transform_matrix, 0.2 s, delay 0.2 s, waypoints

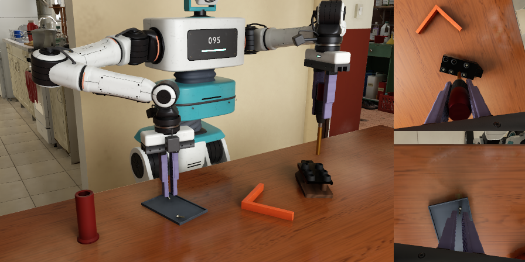R 368 -312 31, 0 1 -100, 20 98 1, 12. L 528 79 219, 0 0 -100, -97 26 0, 32. Base. Camera 1189 -802 480, -78 55 -29, 58 82 0
right matrix: -0.979 0.202 0.004 0.368 0.202 0.979 0.012 -0.312 -0.001 0.013 -1.000 0.031; gripper: 0.012
left matrix: -0.258 -0.966 -0.001 0.528 -0.966 0.258 0.003 0.079 -0.002 0.002 -1.000 0.219; gripper: 0.032
base: 0.000 0.000 0.000

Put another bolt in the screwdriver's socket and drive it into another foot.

right matrix: -0.983 0.184 0.010 0.368 0.184 0.983 0.004 -0.312 -0.009 0.006 -1.000 0.015
left matrix: -0.260 -0.966 0.003 0.528 -0.966 0.260 -0.005 0.079 0.004 -0.004 -1.000 0.219; gripper: 0.022
base: 0.000 0.000 -0.001
